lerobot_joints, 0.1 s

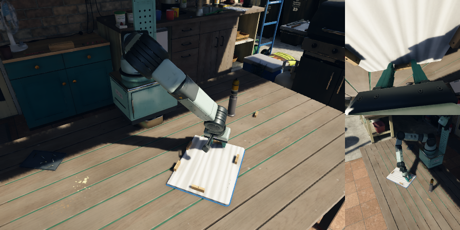R joints 25 74 45 107 -38 31 -87, 375 142 29, -27 43 -86, -85 -53 0, 46. Camera 930 -479 697, -69 47 -55, 56 83 1
{"j1.pos": 25.3, "j2.pos": 74.1, "j3.pos": 45.3, "j4.pos": 107.5, "j5.pos": -37.7, "j6.pos": 31.1, "j7.pos": -87.1, "grip.pos": 49}

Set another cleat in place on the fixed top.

{"j1.pos": 25.3, "j2.pos": 74.2, "j3.pos": 45.2, "j4.pos": 107.5, "j5.pos": -37.8, "j6.pos": 31.0, "j7.pos": -87.2, "grip.pos": 38}
